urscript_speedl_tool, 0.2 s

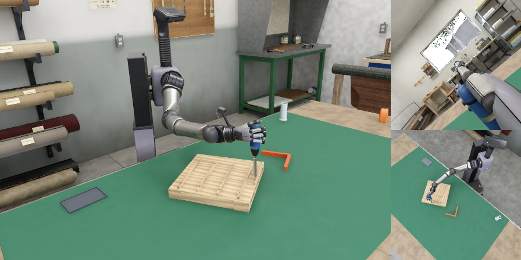R 231 396 1010, 96 -13 23, 23 -4 -97, 0, tips 55 80 67, 19 48 78, 4 45 77, -11 44 75. Base. Camera 654, -2 37 93, 100 4 0

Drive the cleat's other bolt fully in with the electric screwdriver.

speedl(in_tool([-0.004, -0.004, 0.019, 0.01, -0.08, -0.02]), a=5)
rq_move(255)
set_thumb([0.000, 0.000, 0.000])
set_index([0.000, 0.000, 0.000])
set_middle([0.000, 0.000, 0.000])
set_ring([0.000, 0.000, 0.000])
set_base([0.000, 0.000, 0.00])
